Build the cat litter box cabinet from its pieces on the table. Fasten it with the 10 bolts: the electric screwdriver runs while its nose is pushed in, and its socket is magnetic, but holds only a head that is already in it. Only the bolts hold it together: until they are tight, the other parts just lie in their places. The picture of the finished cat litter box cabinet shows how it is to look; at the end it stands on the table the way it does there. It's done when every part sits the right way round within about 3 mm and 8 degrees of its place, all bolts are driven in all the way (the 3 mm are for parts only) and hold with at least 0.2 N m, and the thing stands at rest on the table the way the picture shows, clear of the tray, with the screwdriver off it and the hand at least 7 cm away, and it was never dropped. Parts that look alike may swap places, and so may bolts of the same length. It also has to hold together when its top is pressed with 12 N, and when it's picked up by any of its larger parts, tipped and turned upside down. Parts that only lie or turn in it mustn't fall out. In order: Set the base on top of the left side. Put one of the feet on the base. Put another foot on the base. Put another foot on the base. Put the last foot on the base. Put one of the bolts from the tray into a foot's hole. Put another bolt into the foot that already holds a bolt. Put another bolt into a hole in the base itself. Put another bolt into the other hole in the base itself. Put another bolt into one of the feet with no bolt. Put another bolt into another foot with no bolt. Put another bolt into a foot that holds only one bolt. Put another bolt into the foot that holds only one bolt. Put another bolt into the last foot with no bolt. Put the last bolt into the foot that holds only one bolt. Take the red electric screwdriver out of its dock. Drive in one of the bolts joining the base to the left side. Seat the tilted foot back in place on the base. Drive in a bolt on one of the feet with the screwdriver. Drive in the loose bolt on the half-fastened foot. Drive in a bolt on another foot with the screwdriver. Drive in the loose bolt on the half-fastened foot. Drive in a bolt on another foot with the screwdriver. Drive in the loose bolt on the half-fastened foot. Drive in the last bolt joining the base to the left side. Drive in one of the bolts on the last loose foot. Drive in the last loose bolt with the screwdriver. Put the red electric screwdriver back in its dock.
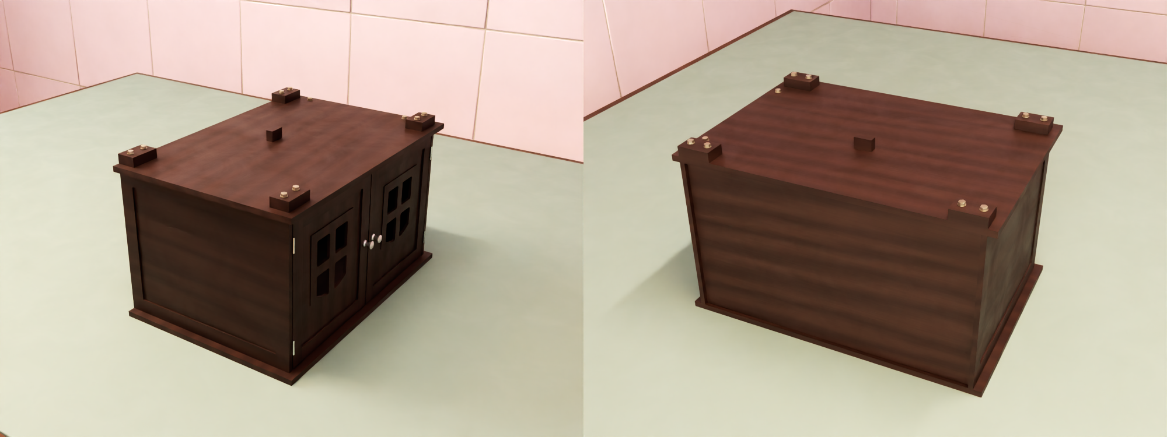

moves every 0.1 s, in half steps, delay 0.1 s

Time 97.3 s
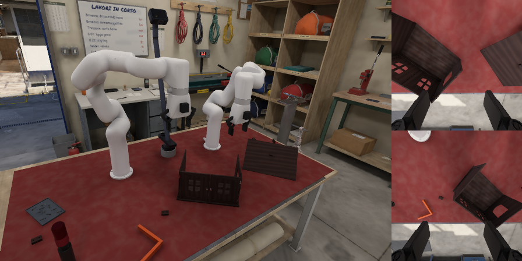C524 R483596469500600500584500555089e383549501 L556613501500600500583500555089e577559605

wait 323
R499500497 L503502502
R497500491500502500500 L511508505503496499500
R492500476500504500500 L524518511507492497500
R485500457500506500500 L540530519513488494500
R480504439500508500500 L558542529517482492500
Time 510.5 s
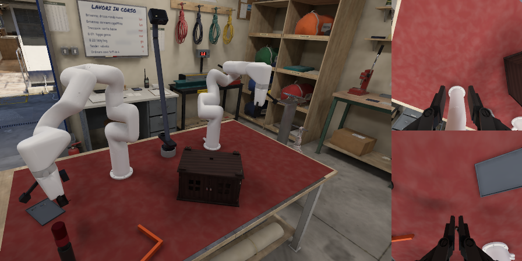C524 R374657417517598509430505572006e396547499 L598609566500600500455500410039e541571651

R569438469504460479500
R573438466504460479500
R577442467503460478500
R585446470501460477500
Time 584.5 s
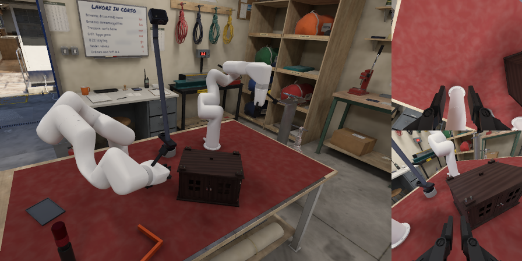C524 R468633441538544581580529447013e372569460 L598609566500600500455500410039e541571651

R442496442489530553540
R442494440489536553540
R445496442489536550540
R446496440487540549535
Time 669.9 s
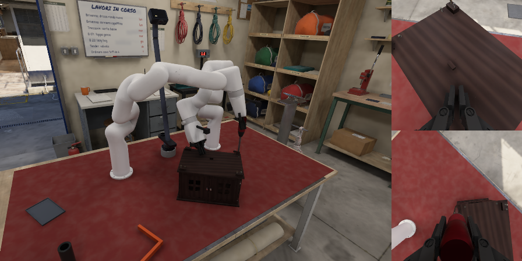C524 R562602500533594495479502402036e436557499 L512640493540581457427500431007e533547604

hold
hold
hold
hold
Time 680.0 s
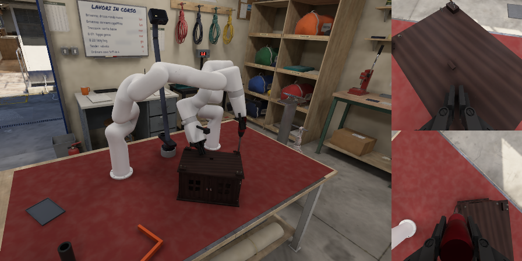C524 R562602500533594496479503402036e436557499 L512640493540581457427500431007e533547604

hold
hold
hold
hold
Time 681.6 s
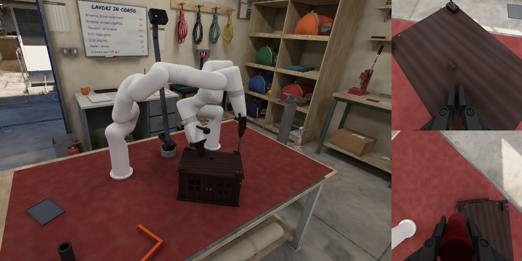C524 R562602500532595496479503402036e436557499 L512640493540581457427500431007e533547604

hold
hold
hold
hold
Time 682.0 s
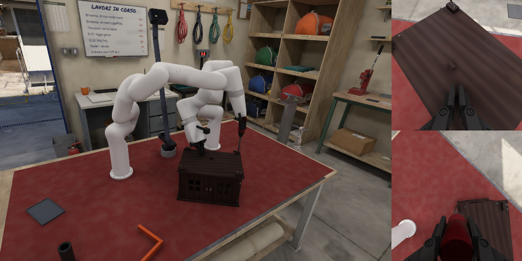C524 R562602500532595496479503402036e436557499 L512640493540581457427500431007e533547604

hold
hold
hold
hold
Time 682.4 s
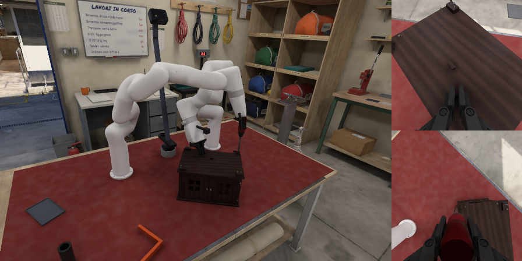C524 R562602500532595496479503402036e436557499 L512640493540581457427500431007e533547604

hold
hold
hold
hold
hold
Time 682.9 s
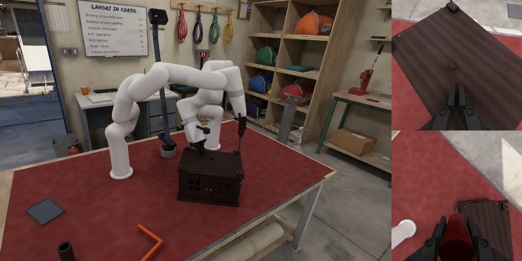C524 R562602500532595496479503402036e436557499 L512640493540581457427500431007e533547604

hold
hold
hold
hold
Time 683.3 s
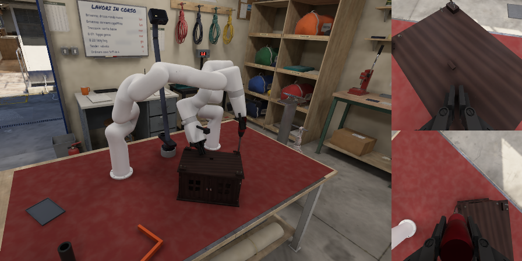C524 R562602500532595496479503402036e436557499 L512640493540581457427500431007e533547604

hold
hold
hold
hold
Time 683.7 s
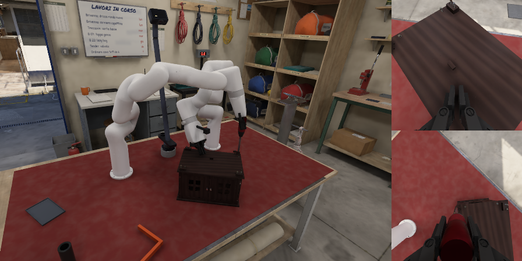C524 R562602500532595496479503402036e436557499 L512640493540581457427500431007e533547604

hold
hold
hold
hold
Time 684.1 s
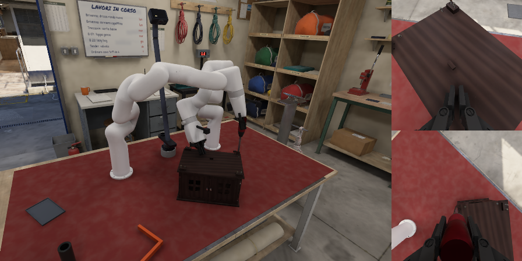C524 R562602500532595496479503402036e436557499 L512640493540581457427500431007e533547604

hold
hold
hold
hold
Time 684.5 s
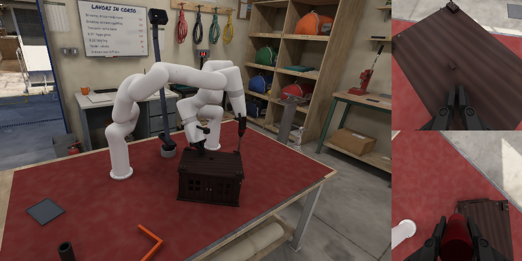C524 R562602500532595496479503402036e436557499 L512640493540581457427500431007e533547604

R496504492
R496488495
R496472495
R497464498
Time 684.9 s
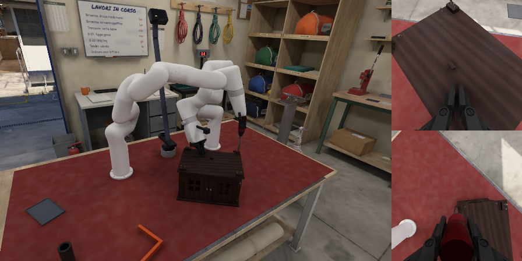C524 R561601500531595494479501402036e437558499 L512640493540581457427500431007e533547604

R493468503
R488488504
R491510503
hold
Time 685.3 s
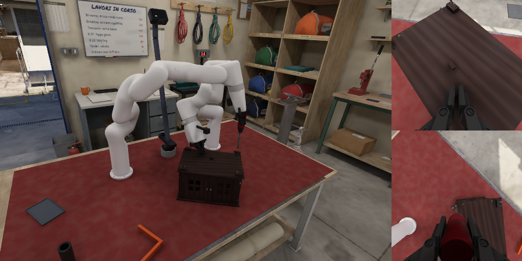C524 R560598500530595493479500402036e436557500 L512640493540581457427500431007e533547604

hold
hold
hold
hold
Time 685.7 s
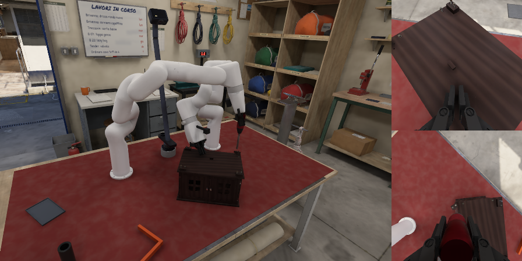C524 R560597500531595494479500402036e435557500 L512640493540581457427500431007e533547604

hold
hold
hold
hold
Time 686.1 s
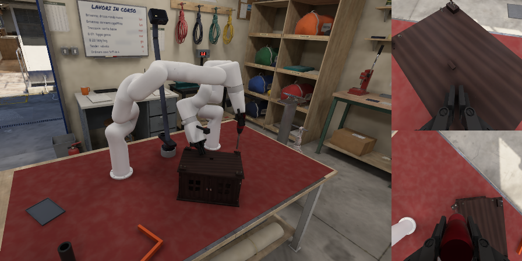C524 R560597500531595494479500402036e436557500 L512640493540581457427500431007e533547604

hold
hold
hold
hold
hold
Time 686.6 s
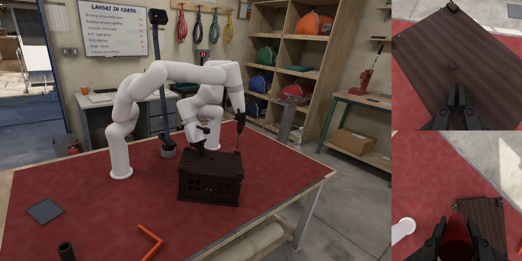C524 R560597500531595494479500402036e436557500 L512640493540581457427500431007e533547604

hold
hold
hold
hold
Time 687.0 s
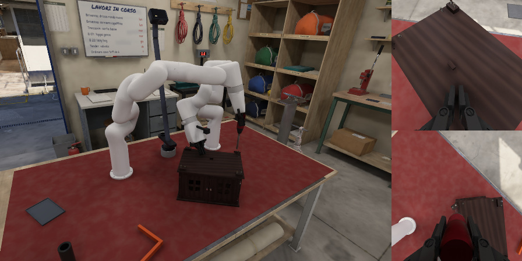C524 R560597500531595494479500402036e436557500 L512640493540581457427500431007e533547604

hold
hold
hold
hold
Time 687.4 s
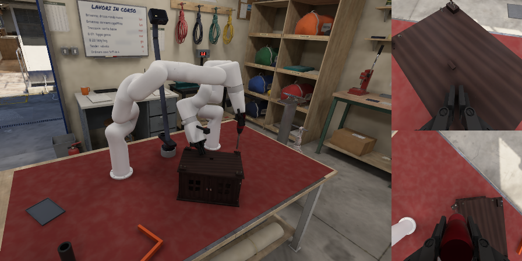C524 R560597500531595494479500402036e436557500 L512640493540581457427500431007e533547604

hold
hold
hold
hold
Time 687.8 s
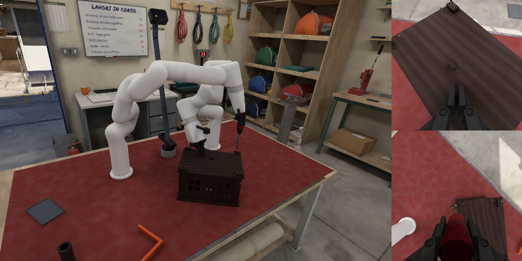C524 R560597500531595494479500402036e436557500 L512640493540581457427500431007e533547604

hold
hold
hold
hold
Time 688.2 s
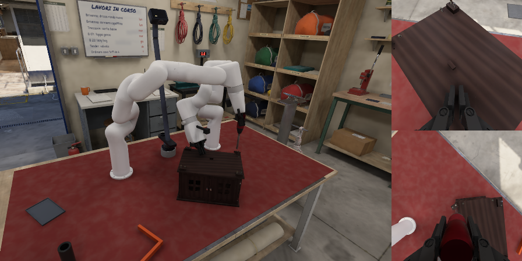C524 R560597500531595494479500402036e436557500 L512640493540581457427500431007e533547604

hold
hold
hold
hold
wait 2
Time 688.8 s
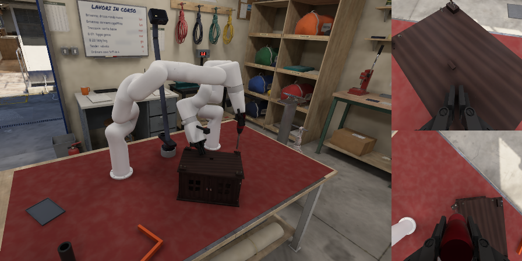C524 R560597500531595494479500402036e436557500 L512640493540581457427500431007e533547604

hold
hold
hold
hold
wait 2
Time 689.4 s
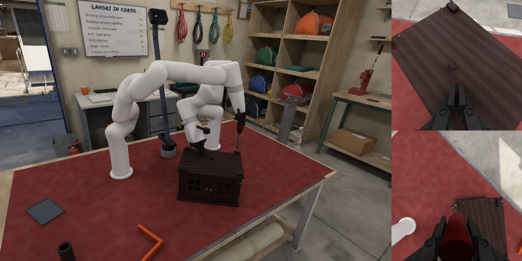C524 R560597500531595494479500402036e436557500 L512640493540581457427500431007e533547604

hold
hold
hold
hold
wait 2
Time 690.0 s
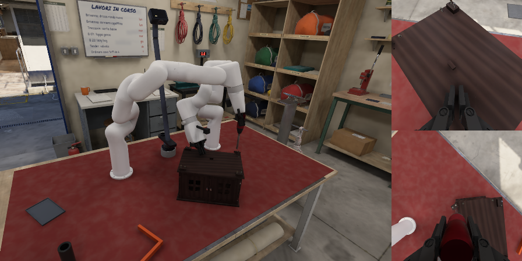C524 R560597500531595494479500402036e436557500 L512640493540581457427500431007e533547604

hold
hold
hold
hold
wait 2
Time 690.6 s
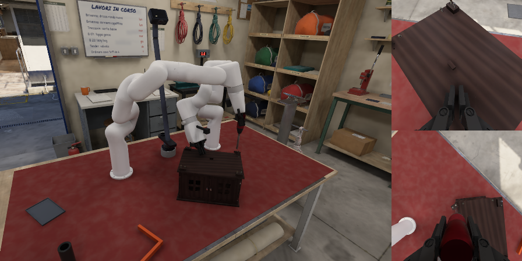C524 R560597500531595494479500402036e436557500 L512640493540581457427500431007e533547604

hold
hold
hold
hold
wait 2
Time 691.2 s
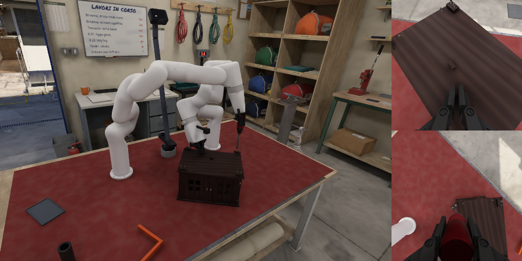C524 R560597500531595494479500402036e436557500 L512640493540581457427500431007e533547604

hold
hold
hold
hold
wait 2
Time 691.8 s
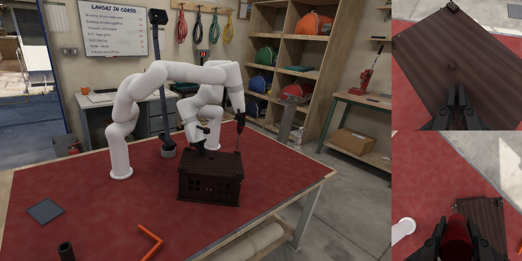C524 R560597500531595494479500402036e436557500 L512640493540581457427500431007e533547604

hold
hold
hold
hold
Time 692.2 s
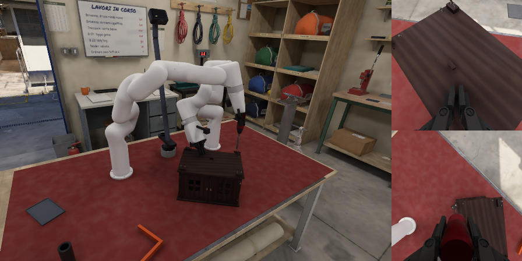C524 R560597500531595494479500402036e436557500 L512640493540581457427500431007e533547604

hold
hold
hold
hold
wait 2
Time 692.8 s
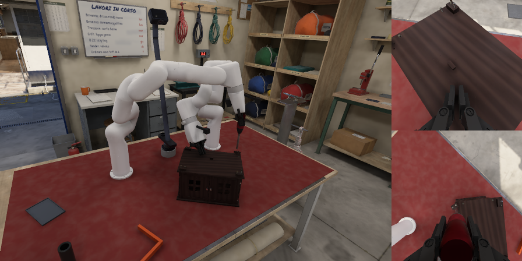C524 R560597500531595494479500402036e436557500 L512640493540581457427500431007e533547604

hold
hold
hold
hold
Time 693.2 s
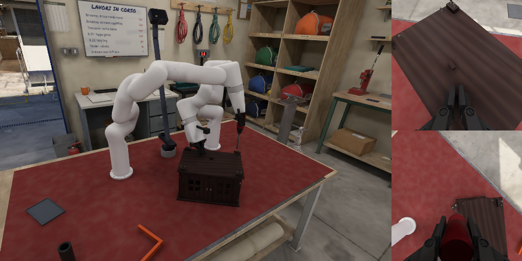C524 R560597500531595494479500402036e436557500 L512640493540581457427500431007e533547604

hold
hold
hold
hold
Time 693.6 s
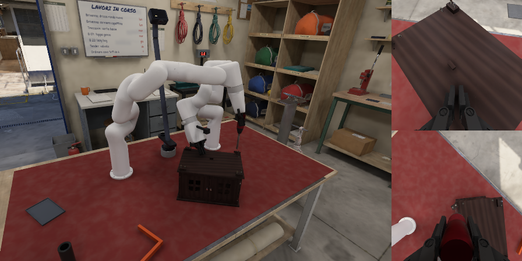C524 R560597500531595494479500402036e436557500 L512640493540581457427500431007e533547604

hold
hold
hold
hold
hold
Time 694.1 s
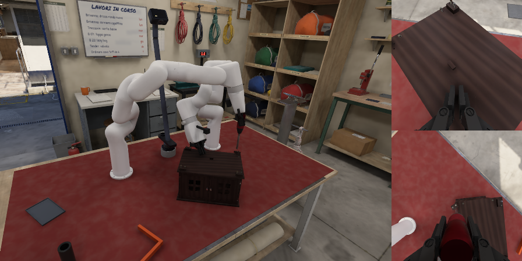C524 R560597500531595494479500402036e436557500 L512640493540581457427500431007e533547604

hold
hold
hold
hold
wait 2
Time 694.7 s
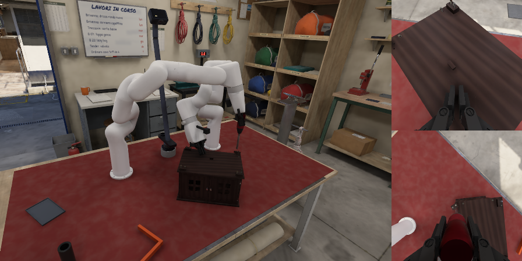C524 R560597500531595494479500402036e436557500 L512640493540581457427500431007e533547604

hold
hold
hold
hold
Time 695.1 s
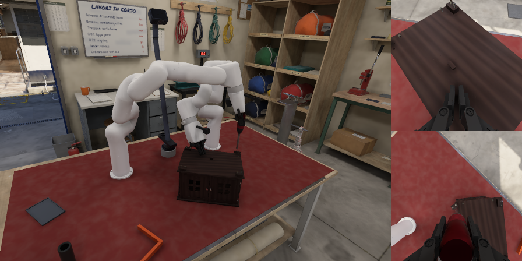C524 R560597500531595494479500402036e436557500 L512640493540581457427500431007e533547604

hold
hold
hold
hold
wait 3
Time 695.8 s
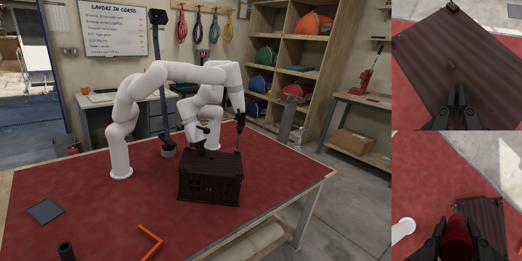C524 R560597500531595494479500402036e436557500 L512640493540581457427500431007e533547604

hold
hold
hold
hold
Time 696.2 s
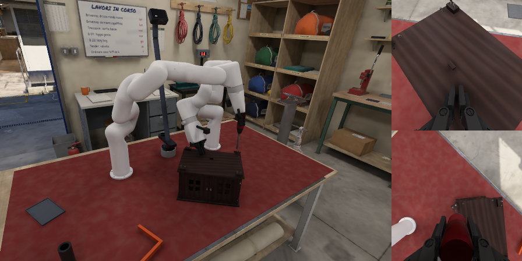C524 R560597500531595494479500402036e436557500 L512640493540581457427500431007e533547604

hold
hold
hold
hold
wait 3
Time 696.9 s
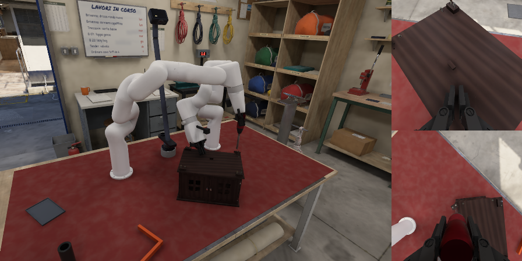C524 R560597500531595494479500402036e436557500 L512640493540581457427500431007e533547604

hold
hold
hold
hold
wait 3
